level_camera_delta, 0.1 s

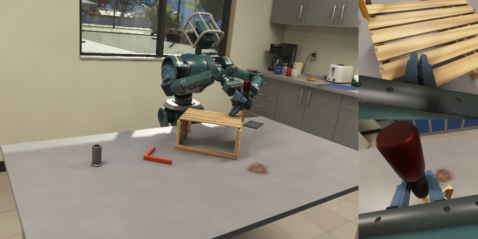R 350 309 1499, 64 49 -60, -69 2 -72, 29. L 317 419 1639, -57 56 -60, -72 1 70, 5. Base. Camera 589, 2 28 96, 100 -8 0

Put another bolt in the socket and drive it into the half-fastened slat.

R500499499501500500471 L500501500500500500502 B500500500
